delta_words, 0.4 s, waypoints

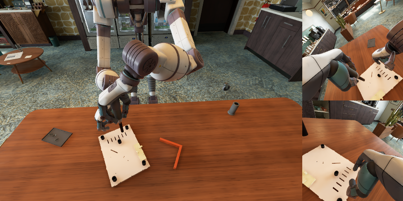R -234 635 468, 24 97 -5, -79 16 -59, 19, tips 24 29 133, 26 82 135, 8 54 93. L -136 411 353, 7 100 -6, 95 -5 31, 18, tips 21 -38 152, 34 -80 154, 8 -74 155. Base. Camera 1487, -1 68 73, 100 2 0

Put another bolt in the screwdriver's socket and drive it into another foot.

R left 70 down 2 near 5 tipaway 3 cw 17 tipleft 3 close 12t500507500i501494500m500500500 L right 0 tipaway 0 close 15t505468487i496523491m500505499 B500500500
